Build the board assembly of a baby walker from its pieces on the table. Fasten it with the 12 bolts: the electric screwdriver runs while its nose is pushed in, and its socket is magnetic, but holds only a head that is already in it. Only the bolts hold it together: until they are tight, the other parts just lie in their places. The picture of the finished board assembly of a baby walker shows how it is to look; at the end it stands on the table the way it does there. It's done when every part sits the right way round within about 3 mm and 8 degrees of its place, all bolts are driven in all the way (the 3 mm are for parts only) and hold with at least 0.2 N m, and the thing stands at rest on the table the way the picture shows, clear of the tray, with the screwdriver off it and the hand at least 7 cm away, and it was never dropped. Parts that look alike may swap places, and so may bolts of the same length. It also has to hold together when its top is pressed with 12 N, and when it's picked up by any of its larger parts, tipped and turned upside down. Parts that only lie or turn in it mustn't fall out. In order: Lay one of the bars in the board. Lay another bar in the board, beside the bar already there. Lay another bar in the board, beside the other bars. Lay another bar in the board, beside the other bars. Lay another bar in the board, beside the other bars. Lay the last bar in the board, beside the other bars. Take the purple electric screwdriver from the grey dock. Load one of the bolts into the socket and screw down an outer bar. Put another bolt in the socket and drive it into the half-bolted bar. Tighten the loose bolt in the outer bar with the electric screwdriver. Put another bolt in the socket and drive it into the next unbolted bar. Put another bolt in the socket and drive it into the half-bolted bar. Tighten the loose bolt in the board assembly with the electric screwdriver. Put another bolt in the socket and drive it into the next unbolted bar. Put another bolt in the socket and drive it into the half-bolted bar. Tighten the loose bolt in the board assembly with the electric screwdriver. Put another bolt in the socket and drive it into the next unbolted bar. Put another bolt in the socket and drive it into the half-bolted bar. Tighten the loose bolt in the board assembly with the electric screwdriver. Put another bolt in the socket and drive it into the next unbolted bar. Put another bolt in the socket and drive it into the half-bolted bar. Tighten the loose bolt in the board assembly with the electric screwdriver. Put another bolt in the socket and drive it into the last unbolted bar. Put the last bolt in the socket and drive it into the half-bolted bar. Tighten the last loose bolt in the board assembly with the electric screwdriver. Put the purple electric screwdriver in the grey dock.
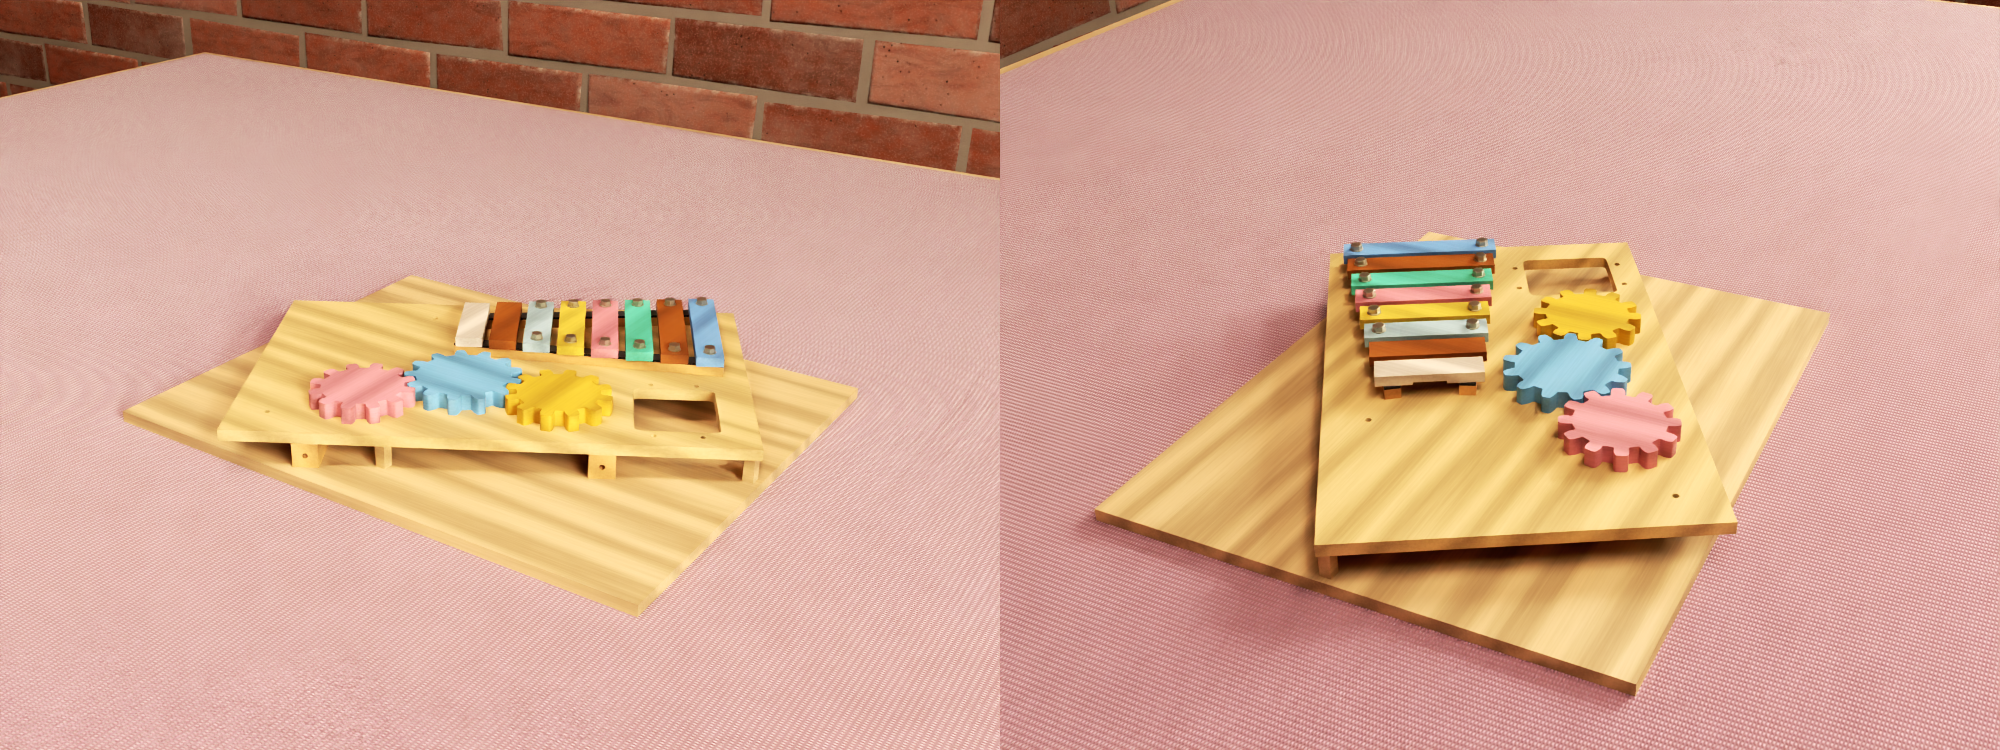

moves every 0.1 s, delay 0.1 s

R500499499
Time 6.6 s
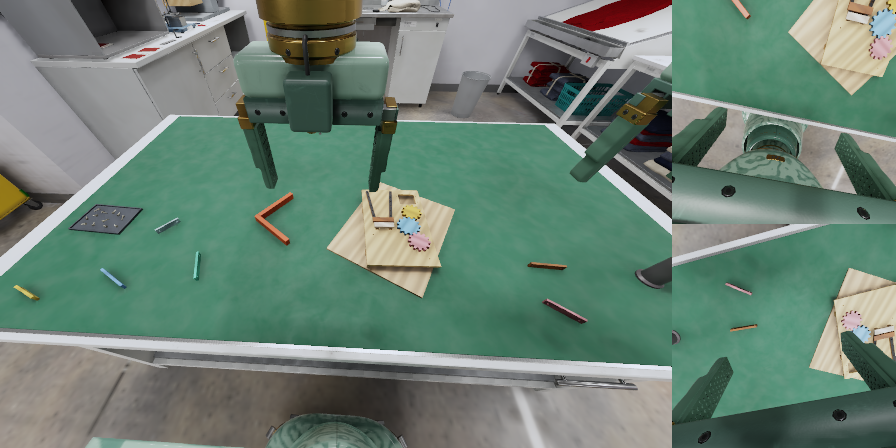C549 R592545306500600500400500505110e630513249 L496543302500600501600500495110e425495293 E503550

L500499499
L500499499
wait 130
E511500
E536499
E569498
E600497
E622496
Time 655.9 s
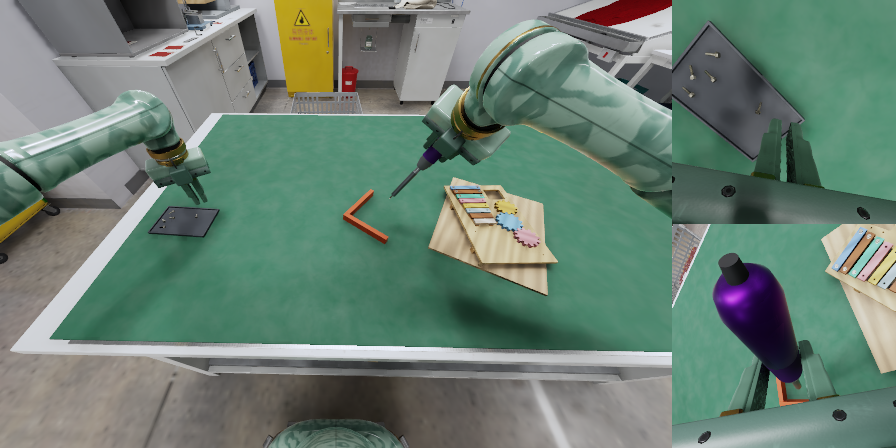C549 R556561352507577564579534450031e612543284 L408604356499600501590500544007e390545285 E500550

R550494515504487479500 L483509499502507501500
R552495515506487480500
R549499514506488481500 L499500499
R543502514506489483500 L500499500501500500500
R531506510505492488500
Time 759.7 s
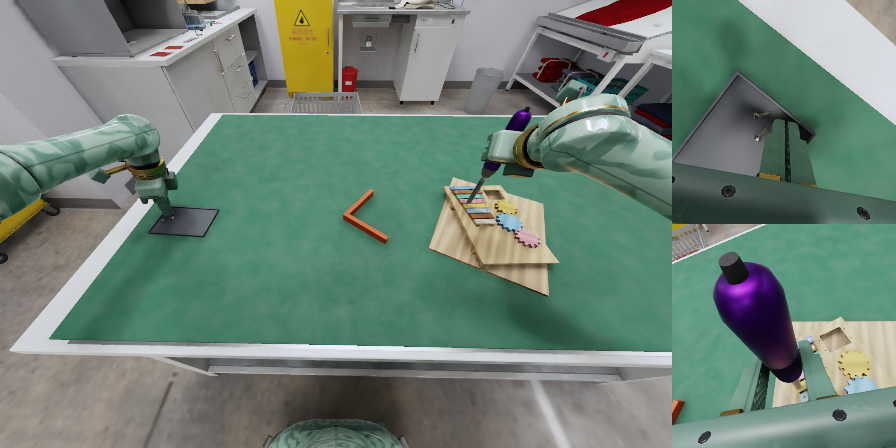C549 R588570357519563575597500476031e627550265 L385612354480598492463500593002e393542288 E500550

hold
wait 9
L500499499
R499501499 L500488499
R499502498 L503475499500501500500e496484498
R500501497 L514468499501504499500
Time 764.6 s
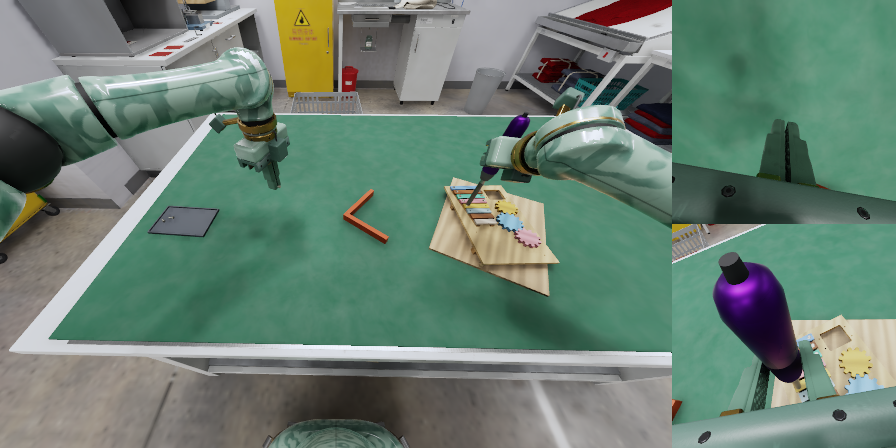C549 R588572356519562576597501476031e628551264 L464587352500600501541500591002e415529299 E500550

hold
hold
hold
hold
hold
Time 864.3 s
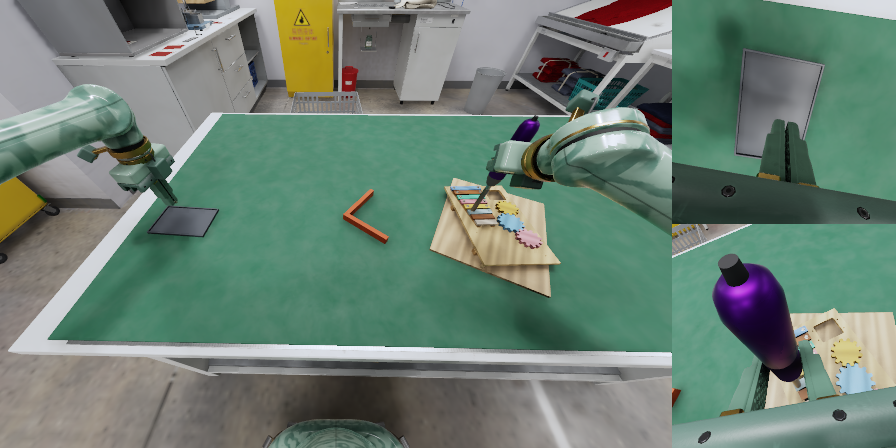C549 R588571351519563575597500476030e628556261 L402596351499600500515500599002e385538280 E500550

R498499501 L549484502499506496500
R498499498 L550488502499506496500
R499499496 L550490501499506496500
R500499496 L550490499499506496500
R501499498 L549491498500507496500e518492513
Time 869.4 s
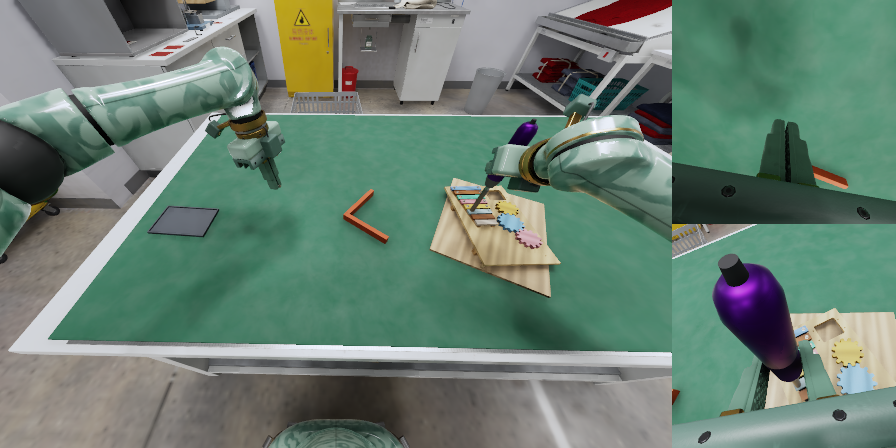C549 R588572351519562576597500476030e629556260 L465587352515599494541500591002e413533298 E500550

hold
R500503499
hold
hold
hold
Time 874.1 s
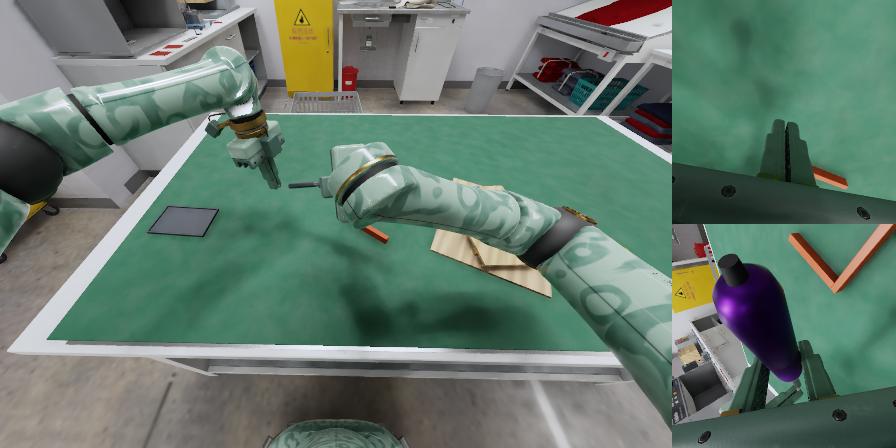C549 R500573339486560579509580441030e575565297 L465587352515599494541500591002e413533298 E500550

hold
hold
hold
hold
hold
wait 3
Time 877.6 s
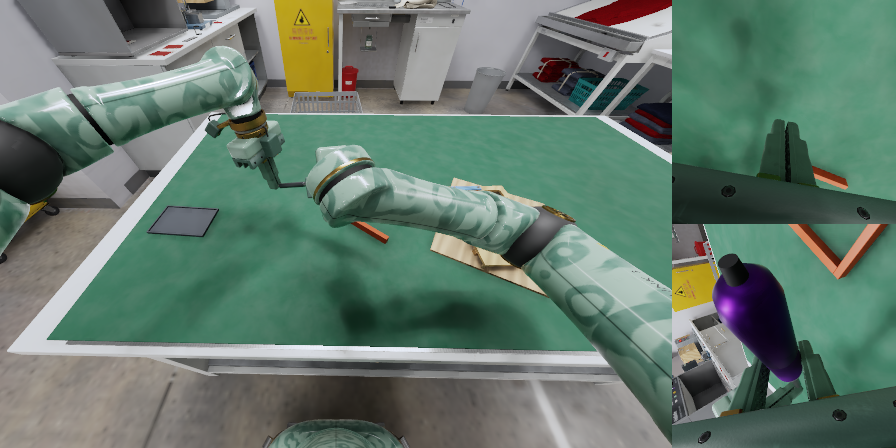C549 R496574341486560579510580441030e572564298 L465586352515599494541500591002e413533298 E500550

R500501501
R500502499
R499501497
R498498497
R497497498
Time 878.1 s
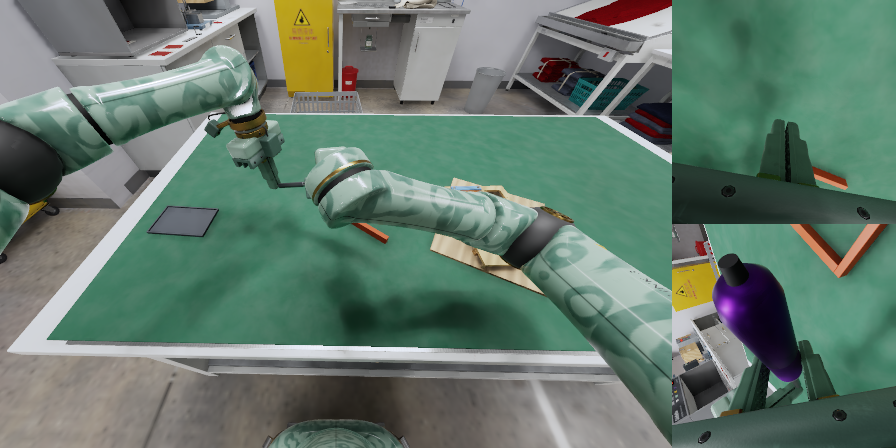C549 R496575341486559579509580441030e572565297 L465587352514599494541500591002e413533298 E500550

R498497500
R500498500
R500499500
R499500499
R498500497 L501499499
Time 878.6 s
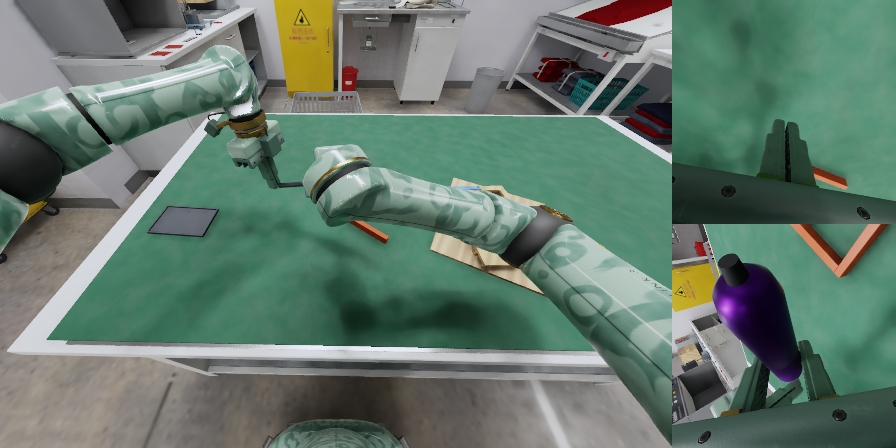C549 R495574341486560579510580441030e571565298 L465586352514599494541500591002e413533298 E500550

R498499497
R498498498
R498497499
R498498499500499501500
R498500499
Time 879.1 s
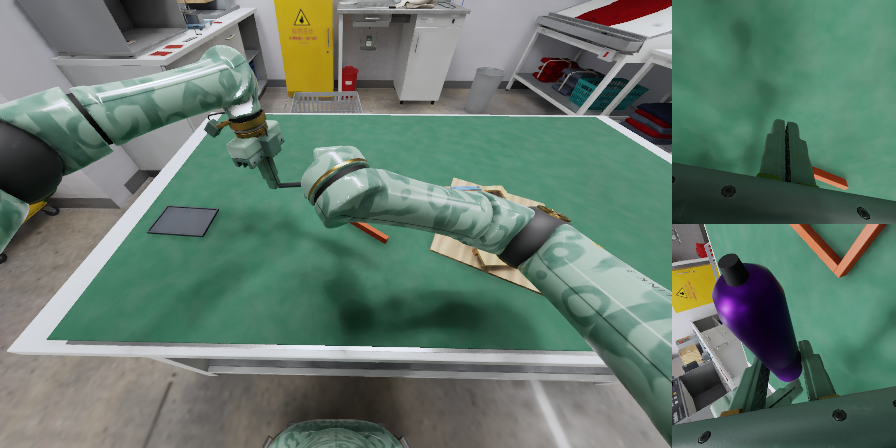C549 R495574341487560579510580441030e571565298 L465587352514599494541500591002e413533298 E500550

hold
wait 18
R498499499
R497498500
R496498501
R495499502
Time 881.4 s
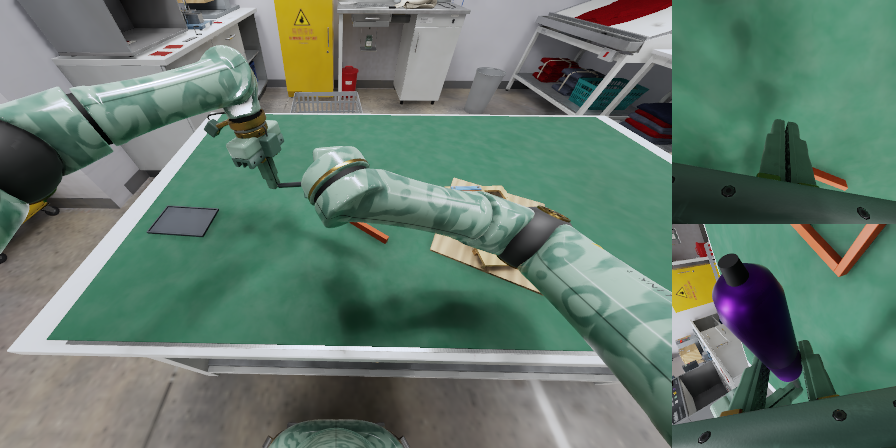C549 R495574341487560579510580441030e570565298 L464587352514599494541500591002e413533298 E500550

hold
hold
R499498499
R500498499
R501498498
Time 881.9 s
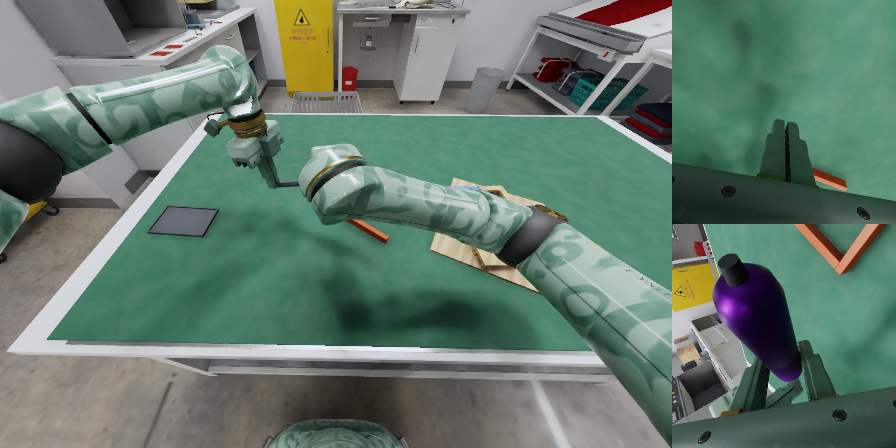C549 R494574341486560579510580441030e570565298 L464587352514599494541500591002e413533298 E500550

R502498498
R501498498
hold
hold
hold
hold
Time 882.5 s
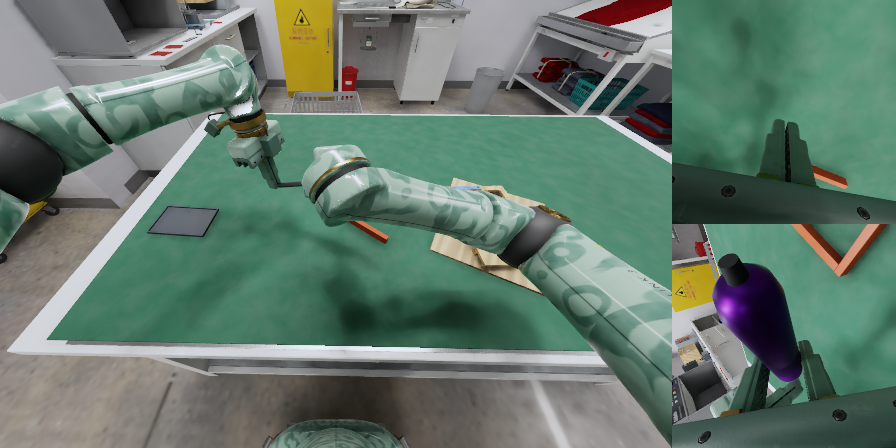C549 R495574341486560579510580441030e571565298 L465586352515599494541500591002e413533298 E500550

hold
hold
hold
hold
hold
hold
hold
hold
hold
hold
hold
hold
hold
hold
hold
R500498498
R501498498
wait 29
R499498499
R499499499 L500501500500500501514
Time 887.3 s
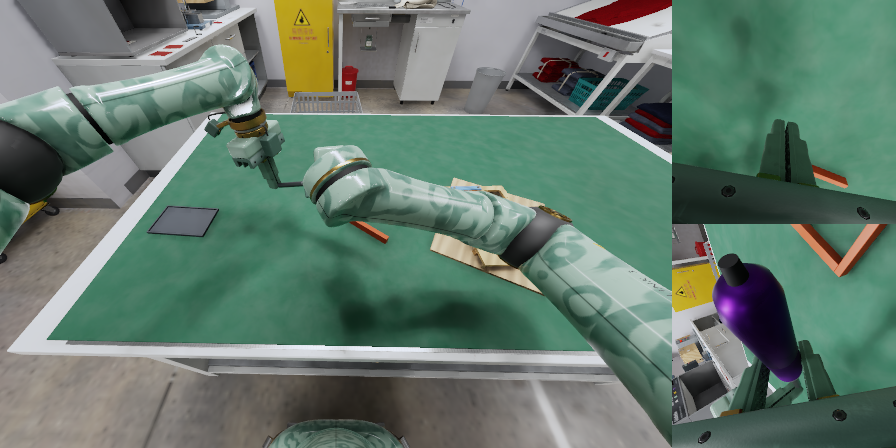C549 R495574341486560579510580441030e571565298 L465586352515599494541500591002e413533298 E500550

R499499499 L500501499500500500506
L501500499500500500496
hold
R501498499 L499498500
R509495495 L491498502
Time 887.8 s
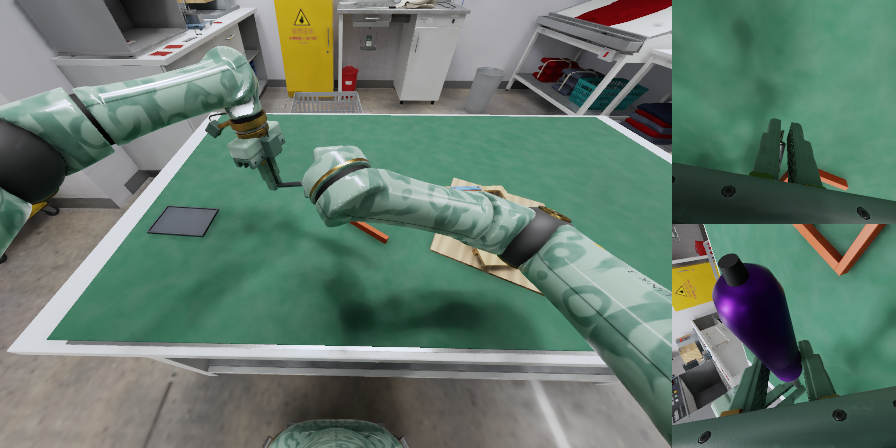C549 R495574341486560579509580441030e571565298 L465587352514599493541500591009e413533298 E500550

R519490491500500499500 L481497504
R530488493498497495500 L471492500
R538488498495494491500 L463487495
R545487502493492487500 L457486491
R550487506492490485500 L454488489
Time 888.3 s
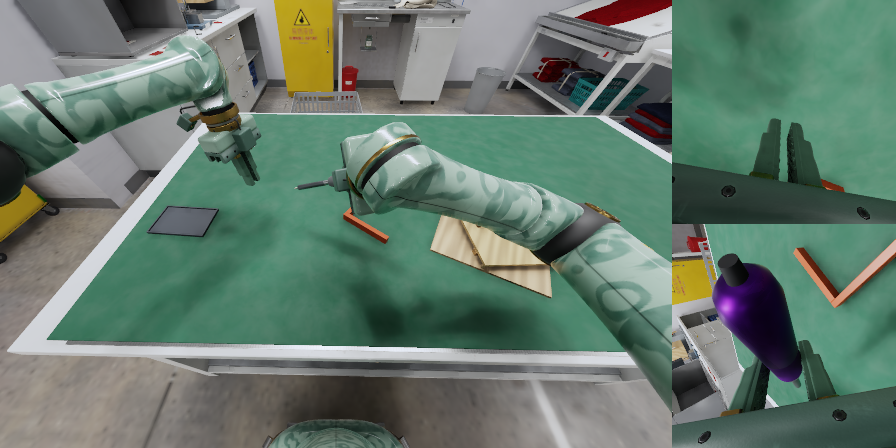C549 R510569339486565575521576438030e582562296 L450583352514599494541500591009e406532295 E500550

R553489507493489484500 L452491490500500500500
R554491507494489483500 L453494490
R554491506495489482500e532489484 L461497492
R553491505496489482500 L472499494
R554492507497490482500 L485500496
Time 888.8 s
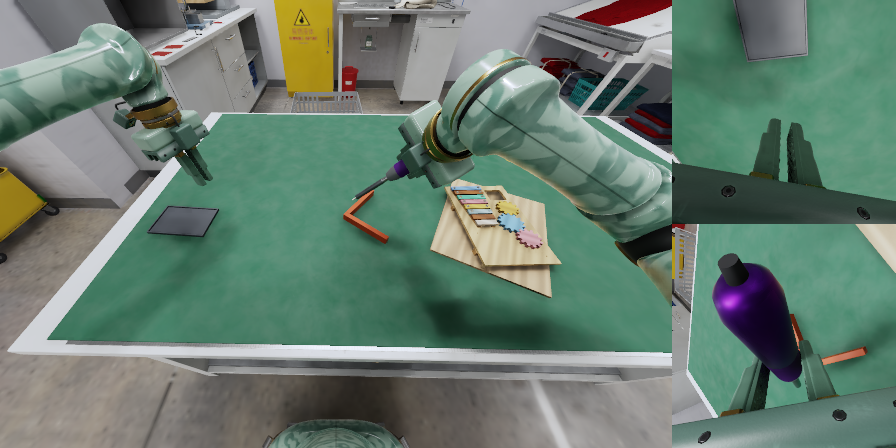C549 R538565343494577564556555438030e603553290 L427580348515599494541499591009e391531285 E500550

R554491508499490482500
R552491508500489481500
R552492508501489481500 L500499499
R552493508502489482500
R553494507504489482500
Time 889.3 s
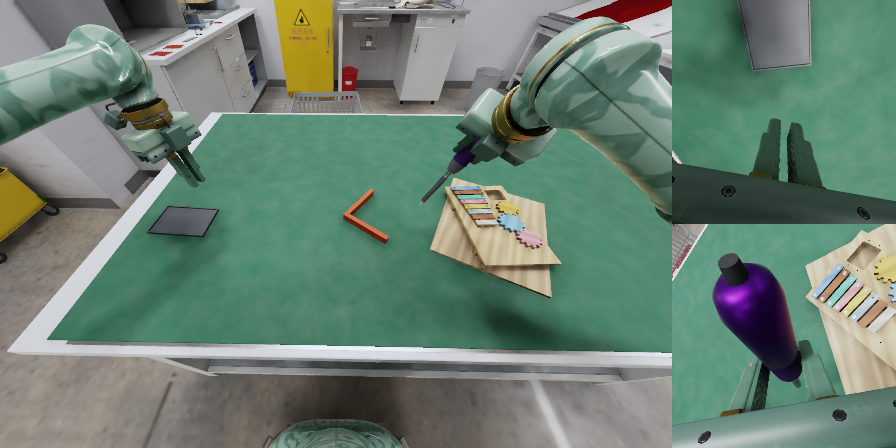C549 R567561347508577563583530453030e616550279 L424580347514599494541500591009e389531283 E500550

R554495508505489482500
R553495509506489482500
R547498507506490484500
R540503505506491487500
R524511502504494492500
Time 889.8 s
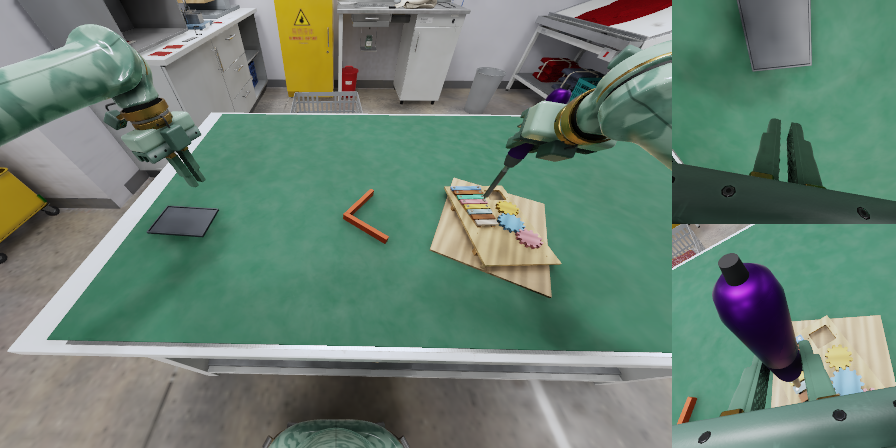C549 R597561353518566573597503474030e629552260 L424580347514599494541500591009e389531284 E500550

R508517499e504508489
R500513499
hold
hold
hold
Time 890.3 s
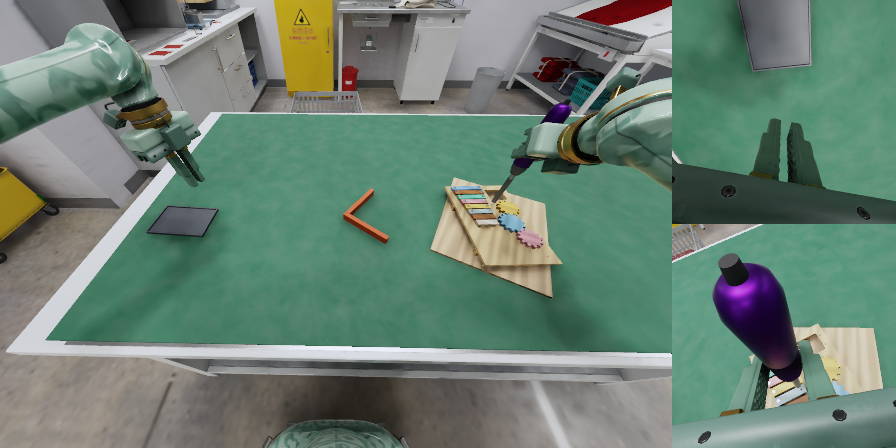C549 R599566353518564574597500476030e630554257 L424580347514599494541500591009e389531283 E500550

hold
hold
hold
hold
hold
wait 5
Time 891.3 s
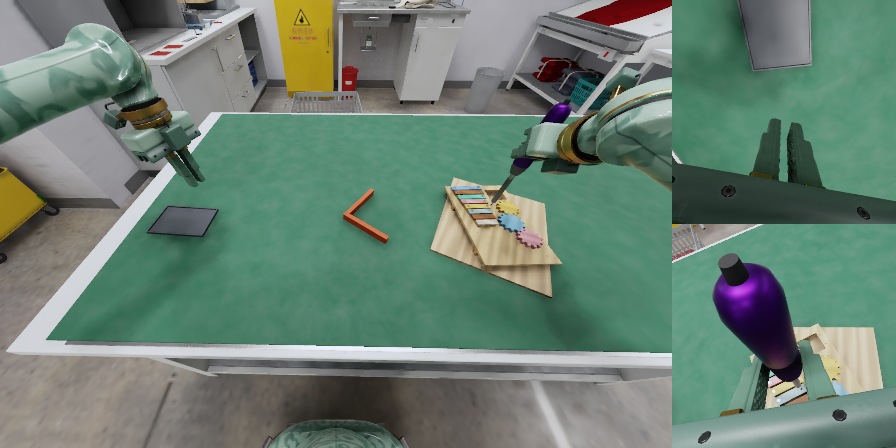C549 R599566353518565574597500476030e630554257 L424580347514599494541500591009e389531283 E500550

hold
hold
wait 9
R500499498
R500502496
R501505495
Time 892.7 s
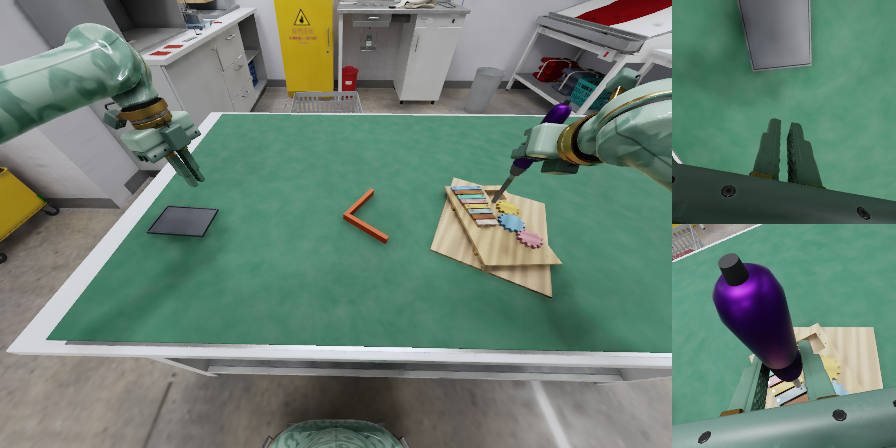C549 R599566352518565574597500476030e631554257 L424580347514599494541500591009e389531283 E500550

R501505496
R500503497
R500501498
hold
hold
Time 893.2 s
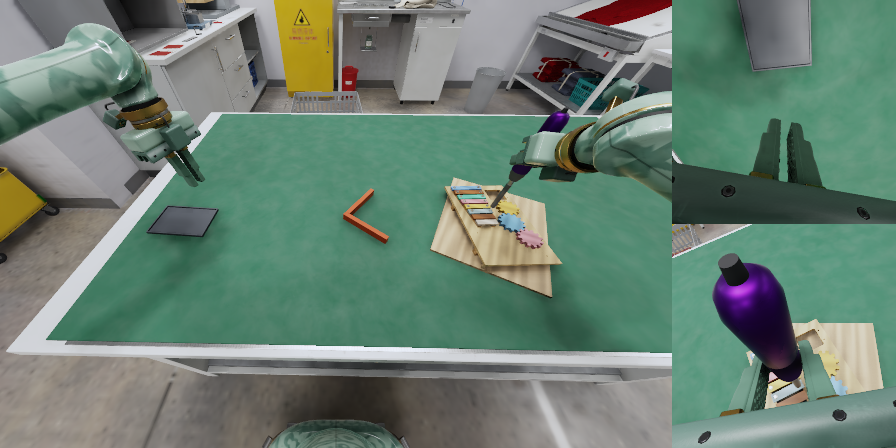C549 R599568351518565574597500476030e631554255 L424580347514599494541500591009e389531283 E500550

hold
hold
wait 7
R500499500
R501500500
R501501499
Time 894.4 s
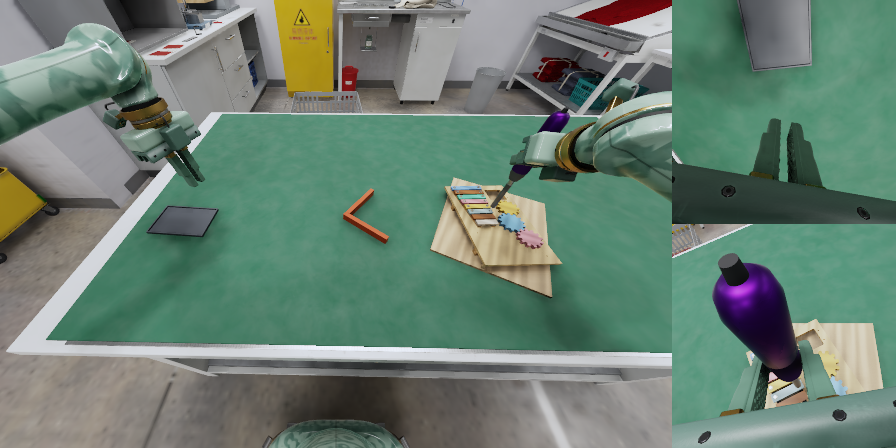C549 R599568351518565574597500476030e631554255 L424580347514599494541500591009e389531283 E500550

R501500499
hold
R499499499
R498499499
R498499498
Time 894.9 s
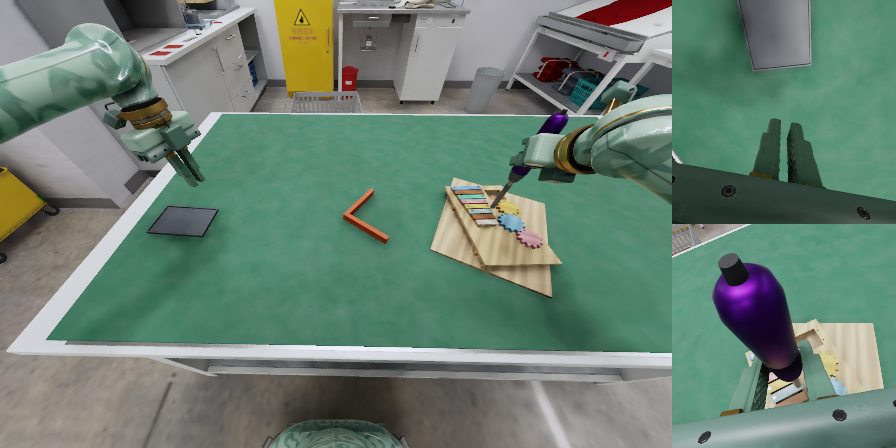C549 R600569351518565574597500476030e631554255 L424580347514599494541500591009e389531283 E500550

R500499498
hold
R501499500
R500499501
hold
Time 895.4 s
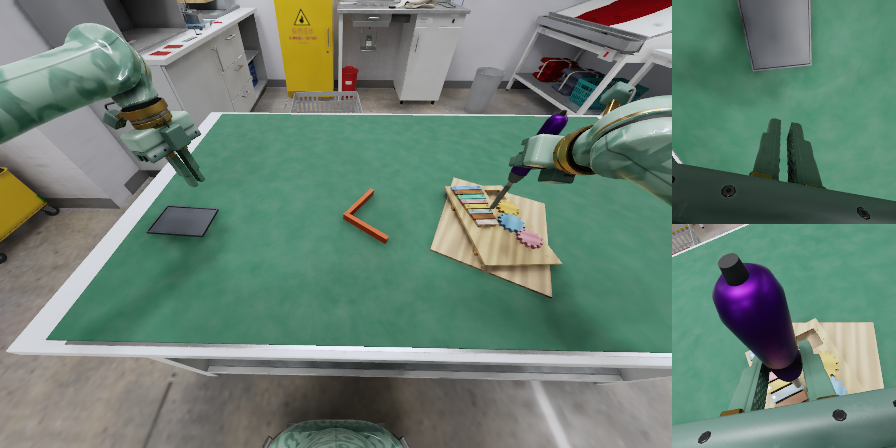C549 R600570351518565574597501476030e631554255 L424580347514599494541500591009e389531283 E500550

R500499499
R500499498
hold
hold
hold
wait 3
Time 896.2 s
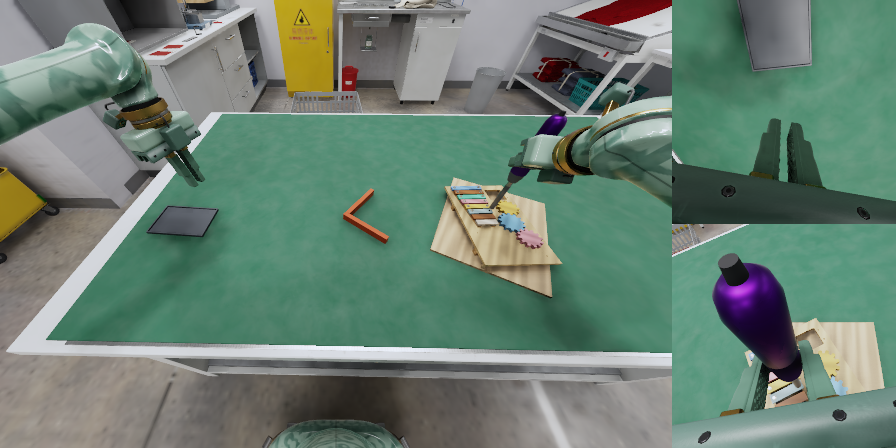C549 R600570351518565574597500476030e631554255 L424580347514599494541500591009e389531283 E500550

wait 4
R500499499
R500500499
R500501498
R500501498
R500501498
R501500499
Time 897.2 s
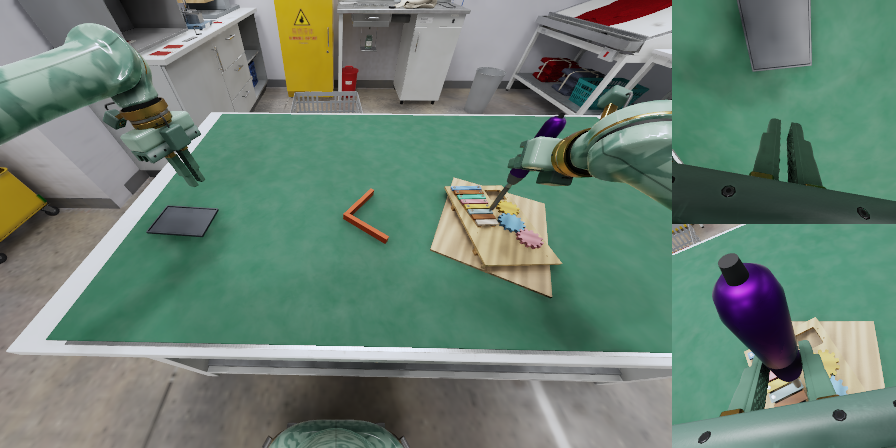C549 R600571351518565574597500476030e632554254 L424580347514599494541500591009e389531283 E500550

R500499500
R499499501
R498499500
R498498498
R499498497
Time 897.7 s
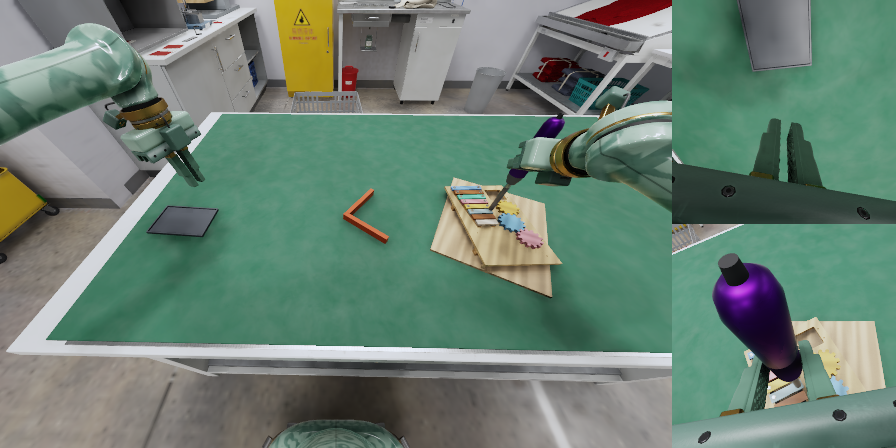C549 R600571351518565574597500476030e631555255 L424580347514599494541500591009e389531283 E500550

R501499497
R502499499
R500500501
R499499501
R498500499
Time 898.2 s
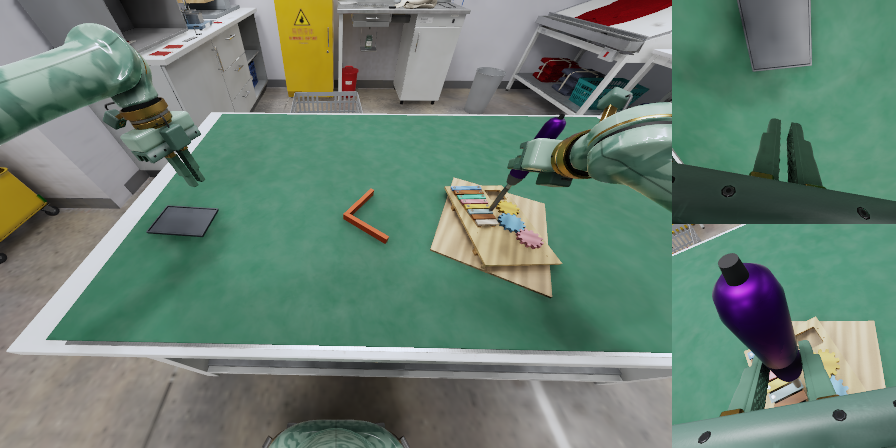C549 R600571351518565574597500476030e631555255 L424580347514599494541500591009e389531284 E500550

hold
hold
R499501499
R500502499
hold
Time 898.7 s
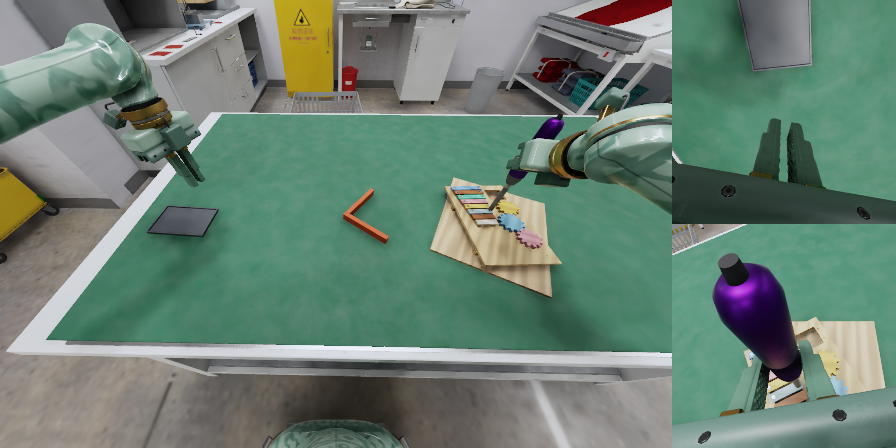C549 R599571351519564574597500476030e631555255 L424580347514599494541500591009e389531284 E500550

R500502499
hold
hold
hold
R500502500
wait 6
R499503499
hold
hold
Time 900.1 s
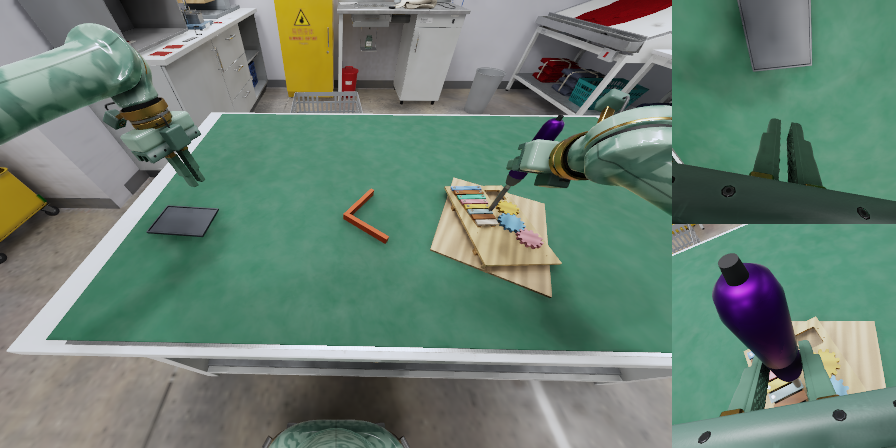C549 R599572351519564575597500476030e632555254 L424580347514599494541500591009e389531284 E500550

R500504499
hold
hold
R500504500
hold
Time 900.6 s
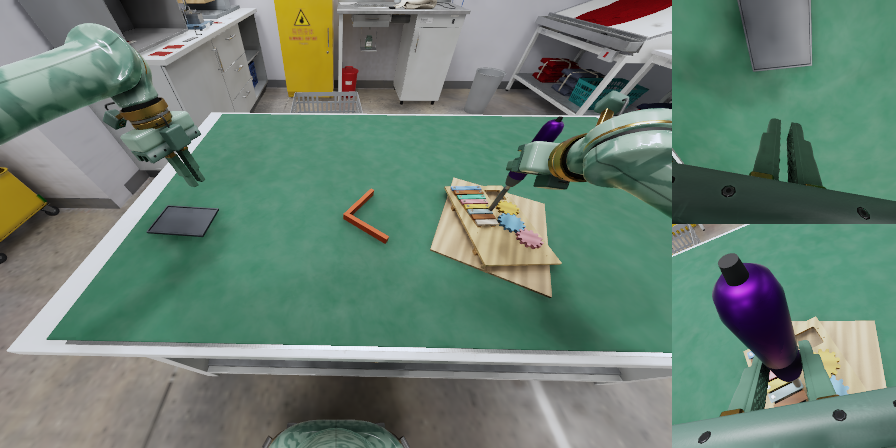C549 R600572351519563575597500476030e632555254 L424580347514599494541500591009e389531284 E500550

hold
hold
hold
hold
hold
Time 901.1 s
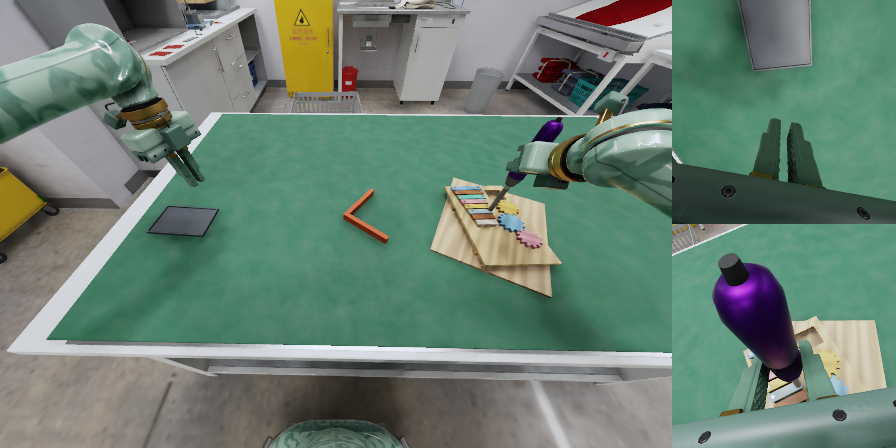C549 R600572351518564575597500476030e632555254 L424580347514599494541500591009e389531284 E500550

hold
hold
hold
hold
hold
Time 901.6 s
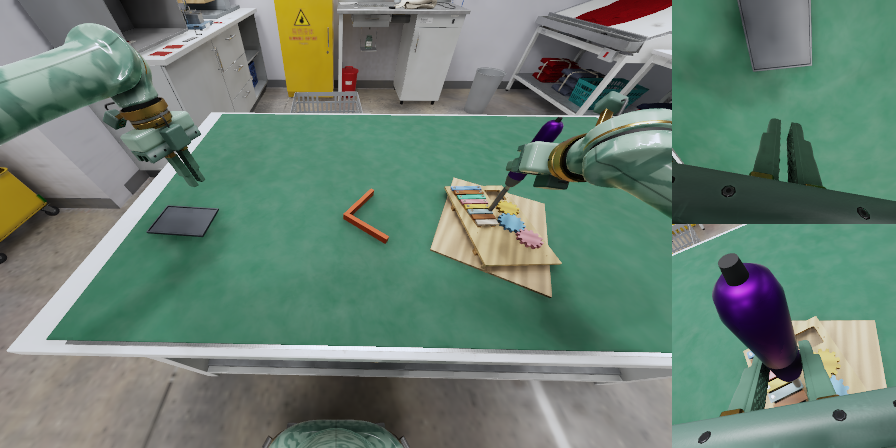C549 R600572351518564575597500476030e632555254 L424580347514599494541500591009e389531284 E500550

hold
hold
hold
hold
hold
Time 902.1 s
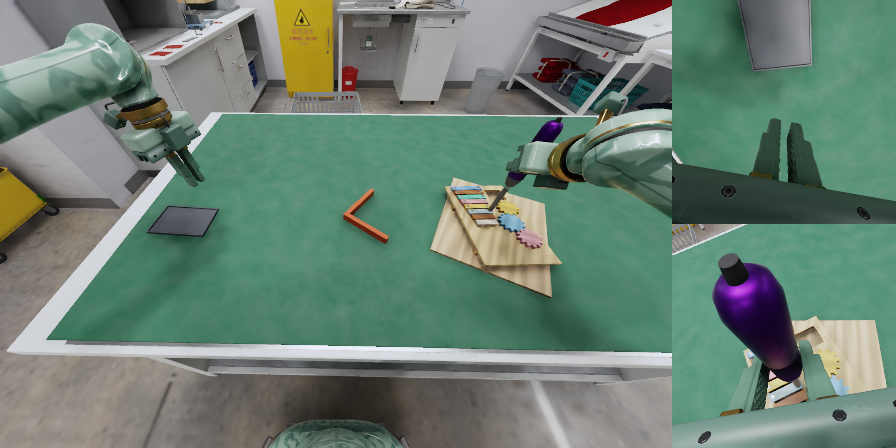C549 R600572351518564575597500476030e632555254 L424580347514599494541500591009e389531284 E500550

hold
hold
R499503499
hold
R499503500
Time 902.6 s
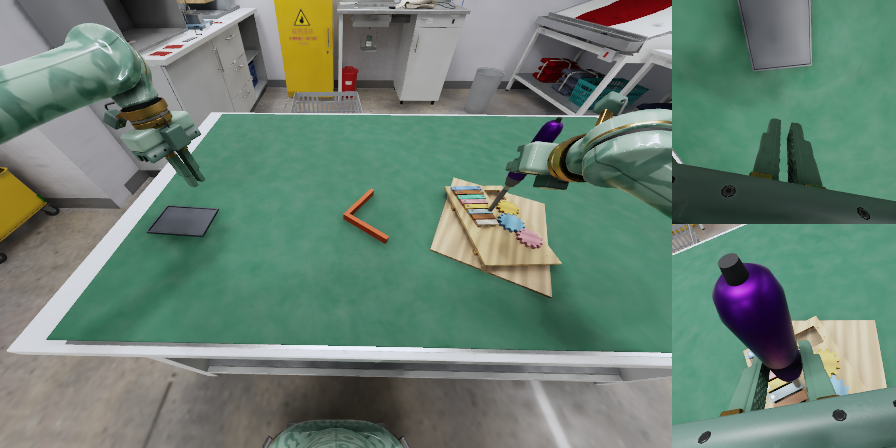C549 R600572351519564575597500476030e632555254 L424580347514599494541500591009e389531284 E500550

hold
hold
R500503499
hold
hold
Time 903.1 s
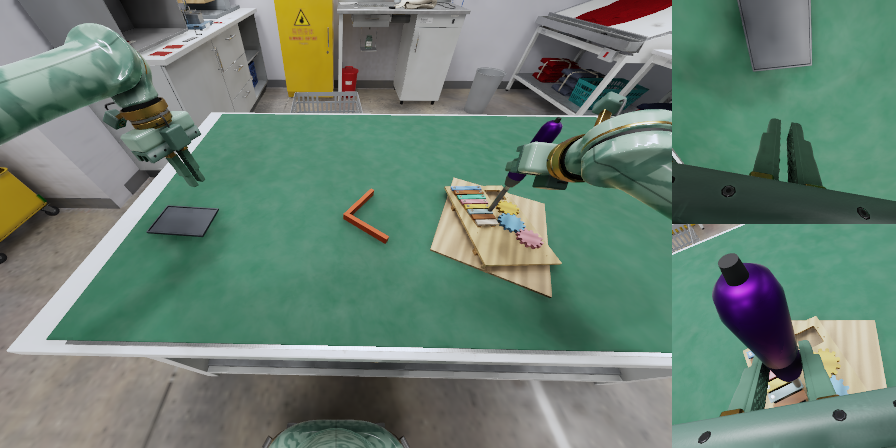C549 R600572351519564575597500476030e632555254 L424580347514599494541500591009e389531284 E500550

R500504500
hold
hold
hold
hold
